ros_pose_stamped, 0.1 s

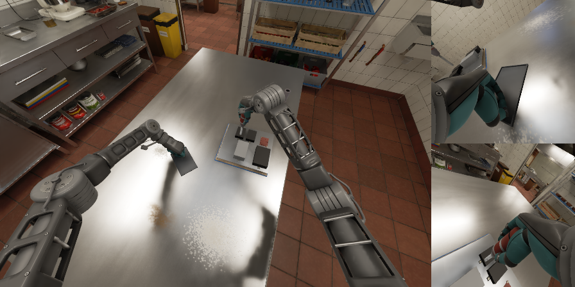R 682 -129 964, -2 1 -100, 98 20 -2, 27, tips 15 23 124, 23 64 125, 6 66 126, -10 43 56. L 585 202 759, -1 -2 -100, 27 96 -2, 0, tips 18 -39 106, 19 -52 108, 7 -44 66, -9 -40 59. Base. Head 0 58. Camera 228 0 1476, 52 0 -85, 0 -100 0
right_pose: {position: {x: 0.6819, y: -0.1290, z: 0.9637}, orientation: {x: -0.633, y: -0.774, z: 0.001, w: 0.011}}
right_gripper: {position: 0.0268}
right_thumb: {thumb_x: 0.0147, thumb_y: 0.0232, thumb_z: 0.1239}
right_index: {index_x: 0.0234, index_y: 0.0639, index_z: 0.1251}
right_middle: {middle_x: 0.0057, middle_y: 0.0662, middle_z: 0.1258}
right_ring: {ring_x: -0.0102, ring_y: 0.0429, ring_z: 0.0558}
left_pose: {position: {x: 0.5852, y: 0.2020, z: 0.7594}, orientation: {x: -0.135, y: -0.991, z: 0.012, w: 0.002}}
left_gripper: {position: 0.0000}
left_thumb: {thumb_x: 0.0176, thumb_y: -0.0392, thumb_z: 0.1060}
left_index: {index_x: 0.0191, index_y: -0.0518, index_z: 0.1079}
left_middle: {middle_x: 0.0065, middle_y: -0.0439, middle_z: 0.0663}
left_ring: {ring_x: -0.0095, ring_y: -0.0398, ring_z: 0.0590}
base: {forward: 0.0000, left: 0.0000, turn_left: 0.000}
head: {pan: 0.001, tilt: 1.019}

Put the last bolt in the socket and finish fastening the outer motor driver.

right_pose: {position: {x: 0.6822, y: -0.1291, z: 0.9650}, orientation: {x: -0.633, y: -0.774, z: 0.001, w: 0.011}}
right_gripper: {position: 0.0114}
right_thumb: {thumb_x: 0.0172, thumb_y: 0.0543, thumb_z: 0.1121}
right_index: {index_x: 0.0216, index_y: 0.0519, index_z: 0.1211}
right_middle: {middle_x: 0.0054, middle_y: 0.0500, middle_z: 0.1192}
right_ring: {ring_x: -0.0101, ring_y: 0.0420, ring_z: 0.0562}
left_pose: {position: {x: 0.5852, y: 0.2020, z: 0.7634}, orientation: {x: -0.135, y: -0.991, z: 0.012, w: 0.002}}
left_thumb: {thumb_x: 0.0176, thumb_y: -0.0432, thumb_z: 0.1040}
left_index: {index_x: 0.0201, index_y: -0.0478, index_z: 0.1059}
left_middle: {middle_x: 0.0065, middle_y: -0.0439, middle_z: 0.0633}
left_ring: {ring_x: -0.0095, ring_y: -0.0408, ring_z: 0.0570}
